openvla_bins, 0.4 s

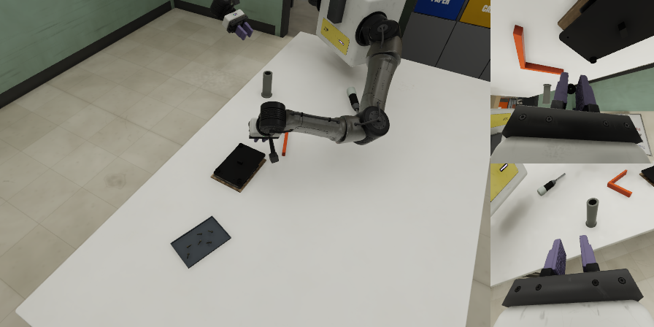R 6 -553 1409, 65 75 -10, -69 54 -48, 27. L 49 -92 1103, -16 22 96, -99 0 -17, 17. Base. Camera 865, 0 -67 -74

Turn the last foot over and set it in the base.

128 128 128 128 128 128 72 128 128 128 128 128 128 1 139 114 174
